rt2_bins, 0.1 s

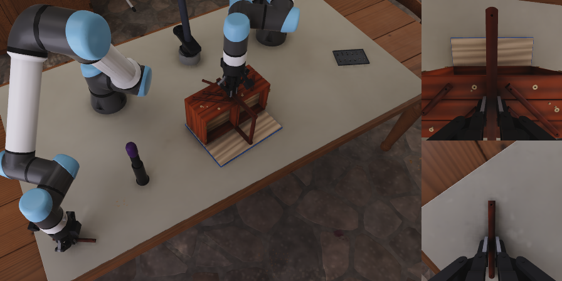R 573 -728 26, 0 0 -100, -85 53 0, 10. L 410 -31 196, 0 1 -100, 11 -99 -1, 15. Camera 1093 -509 1119, -48 27 -83, 49 87 0

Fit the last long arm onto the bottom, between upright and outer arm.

0 128 128 128 128 128 128 254 128 128 127 127 127 128 255
